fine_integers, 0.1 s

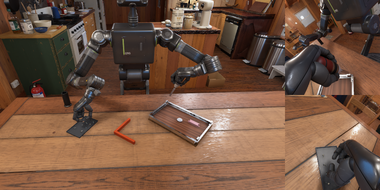R 494 -278 46, 21 9 -97, 40 -92 0, 4, tips 18 33 106, 18 61 108, 6 44 74, -10 40 66, -21 39 59. L 352 252 193, -25 -24 -94, 33 89 -32, 26, tips 15 -24 124, 23 -65 125, 6 -66 125, -10 -44 56, -22 -42 51. Base. Camera 1194 1 658, -84 5 -54, 5 100 0
49365,-27832,4554,-30145,-6268,-3503,409,1757,3343,10605,1801,6135,10806,608,4369,7380,-1023,4000,6584,-2087,3888,5931,35208,25197,19278,-5562,-28563,4244,2606,1470,-2435,12389,2335,-6524,12490,593,-6556,12454,-1028,-4354,5591,-2165,-4182,5093,0,0,0

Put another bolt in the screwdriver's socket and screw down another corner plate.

49386,-27874,3559,-30174,-6253,-3529,417,1760,3342,10610,1807,6153,10768,601,4371,7392,-1028,3991,6576,-2065,3884,5934,35181,25222,19368,-5560,-28566,4246,1109,1801,-5430,11288,2217,-5257,12099,549,-5474,12073,-1034,-4366,5558,-2119,-4180,5087,-7,5,0
